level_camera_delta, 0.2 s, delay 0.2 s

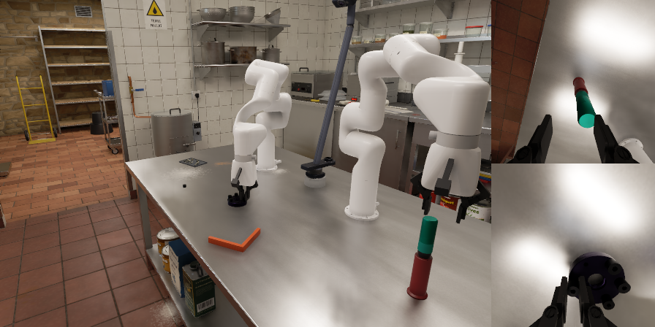R -14 537 1239, 0 100 0, -93 0 37, 15. L 443 330 660, 0 100 0, -78 0 63, 56. Camera 584, -1 31 95, 100 2 0

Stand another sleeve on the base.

R498501499500500500485 L500500500
